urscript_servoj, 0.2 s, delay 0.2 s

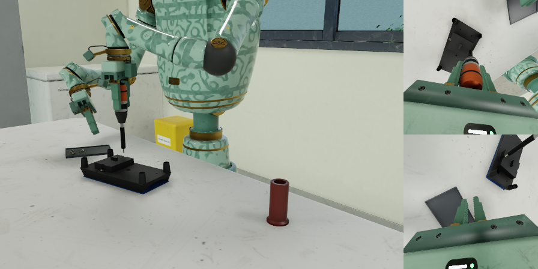R joints 19 19 -25 97 88 -102 93, 409 -90 85, -1 59 -81, 54 68 49, 14. L joints 55 26 -59 107 110 -138 58, 421 114 199, 0 0 -100, -87 -50 0, 36. Torso joints 388. Base. Camera 968 1070 395, -64 -72 -25, -75 66 0
servoj([0.3299, 0.3261, -0.4354, 1.6869, 1.5334, -1.7865, 1.6159]) # right
rq_move(222) # right
servoj([0.9635, 0.4579, -1.0382, 1.8626, 1.9270, -2.4092, 1.0122]) # left
rq_move(171) # left
set_torso([0.388])
set_base([0.000, 0.000, 0.0000])

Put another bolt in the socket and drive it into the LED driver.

servoj([0.5549, 0.3081, -0.6751, 1.5531, 1.3364, -2.0294, 1.3649]) # right
rq_move(231) # right
servoj([0.9606, 0.4564, -1.0374, 1.8608, 1.9204, -2.4074, 1.0082]) # left
rq_move(193) # left
